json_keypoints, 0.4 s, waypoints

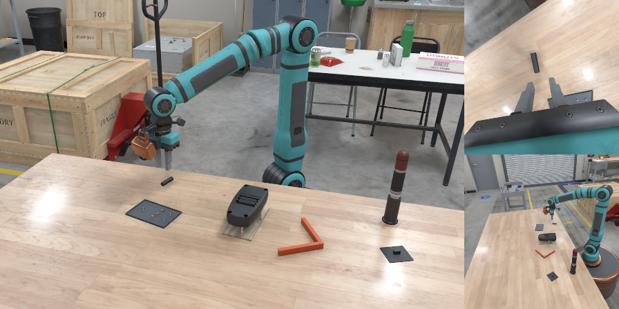R 425 -365 88, 1 0 -100, 26 97 0, 30. Camera 1648 191 787, -87 -23 -44, -26 97 1
{"arm": {"points": [423.9, -365.6, 207.8, 418.8, -389.5, 87.7, 431.7, -341.2, 88.0]}}

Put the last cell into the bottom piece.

{"arm": {"points": [421.2, -376.2, 138.8, 413.1, -400.4, 19.0, 429.2, -353.1, 18.7]}}
